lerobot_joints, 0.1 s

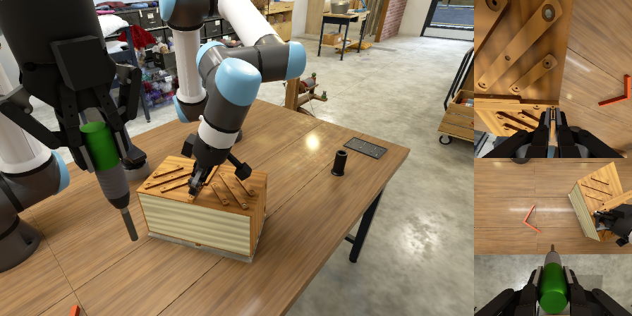R joints 6 6 67 72 89 6, 555 -230 461, -1 1 -100, 0 100 1, 31. L joints 29 18 87 94 71 -123, 450 -38 218, -34 -19 -92, 50 -87 0, 6. Camera 854 -306 619, -58 58 -57, 72 70 -3
{"right_j1.pos": 6.1, "right_j2.pos": 5.6, "right_j3.pos": 67.2, "right_j4.pos": 72.1, "right_j5.pos": 89.4, "right_j6.pos": 6.0, "right_grip.pos": 36, "left_j1.pos": 28.9, "left_j2.pos": 18.4, "left_j3.pos": 87.3, "left_j4.pos": 93.7, "left_j5.pos": 70.8, "left_j6.pos": -123.3, "left_grip.pos": 7}

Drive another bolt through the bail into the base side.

{"right_j1.pos": 6.0, "right_j2.pos": 5.7, "right_j3.pos": 66.9, "right_j4.pos": 71.8, "right_j5.pos": 89.2, "right_j6.pos": 6.0, "right_grip.pos": 25, "left_j1.pos": 28.9, "left_j2.pos": 18.6, "left_j3.pos": 87.7, "left_j4.pos": 94.3, "left_j5.pos": 70.8, "left_j6.pos": -123.3, "left_grip.pos": 5}
